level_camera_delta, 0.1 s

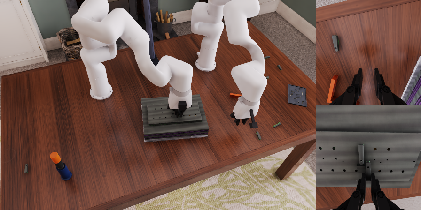R 105 975 763, 0 100 -1, 99 0 12, 11. L 408 1022 754, 0 100 0, -98 0 -18, 26. Camera 1861, 0 77 64, 100 -1 0

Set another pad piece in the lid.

R500500500500500501489 L500500500
